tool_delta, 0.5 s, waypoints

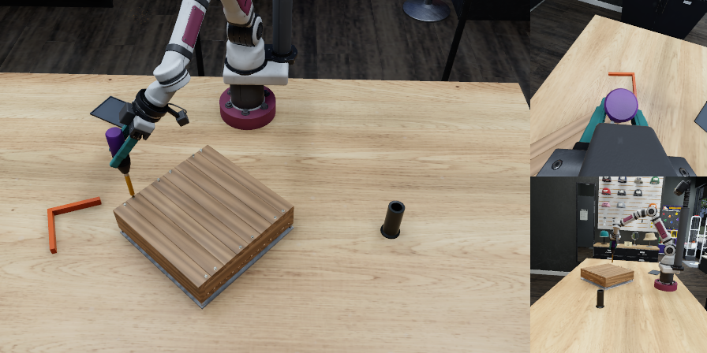R -339 835 822, -61 78 -13, -22 0 98, 36. Camera 1080, -1 74 67, 100 1 0

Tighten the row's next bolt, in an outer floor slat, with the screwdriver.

R497499502500500500465
